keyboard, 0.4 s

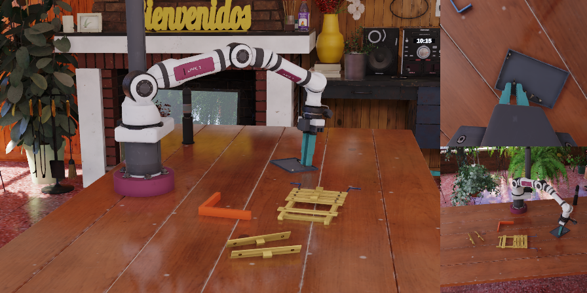R 264 494 1889, -11 99 -9, -60 0 80, 11. Camera 514, 0 23 97, 100 1 0

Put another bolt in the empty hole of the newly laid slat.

> f4 s1
